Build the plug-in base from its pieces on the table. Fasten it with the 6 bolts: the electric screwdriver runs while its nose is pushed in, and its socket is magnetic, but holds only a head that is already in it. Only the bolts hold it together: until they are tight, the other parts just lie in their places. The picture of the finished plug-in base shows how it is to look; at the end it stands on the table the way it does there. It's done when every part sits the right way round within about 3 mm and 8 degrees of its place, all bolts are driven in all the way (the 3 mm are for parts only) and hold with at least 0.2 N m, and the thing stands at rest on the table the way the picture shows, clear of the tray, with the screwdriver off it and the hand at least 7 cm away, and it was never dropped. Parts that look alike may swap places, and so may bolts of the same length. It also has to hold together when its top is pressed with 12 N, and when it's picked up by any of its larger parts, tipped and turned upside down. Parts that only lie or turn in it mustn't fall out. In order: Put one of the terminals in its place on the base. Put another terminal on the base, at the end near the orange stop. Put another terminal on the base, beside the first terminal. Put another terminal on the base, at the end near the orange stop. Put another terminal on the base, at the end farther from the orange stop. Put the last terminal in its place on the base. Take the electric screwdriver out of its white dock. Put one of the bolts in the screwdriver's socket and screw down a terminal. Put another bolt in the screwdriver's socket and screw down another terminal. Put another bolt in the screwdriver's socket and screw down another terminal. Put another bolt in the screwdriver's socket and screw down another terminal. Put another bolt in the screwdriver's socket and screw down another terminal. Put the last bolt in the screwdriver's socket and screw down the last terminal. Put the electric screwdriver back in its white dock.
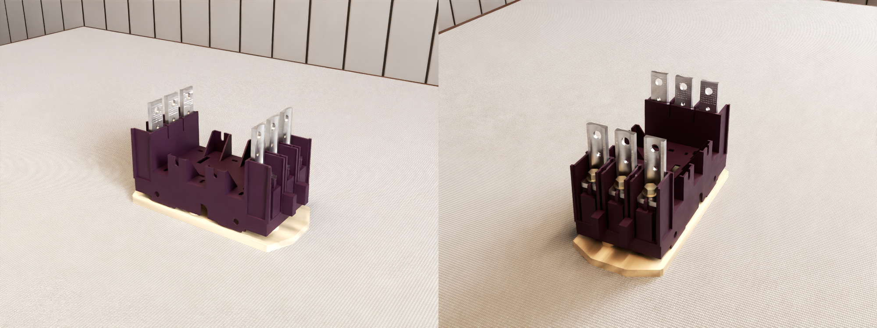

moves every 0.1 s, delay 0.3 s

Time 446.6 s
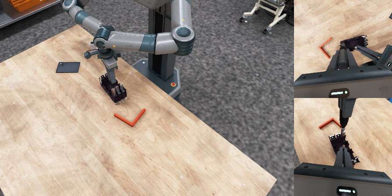C554 R454747460506580440400501491005e392692564 L459721440502600501452500588029e542652436

R500512494 L500506501
R500508499
R500505500
R500503501
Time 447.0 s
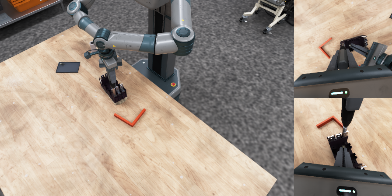C554 R455756454507579439401500489005e398696561 L459721440502600500452500588029e542653436

L501505501
hold
L501505501
hold
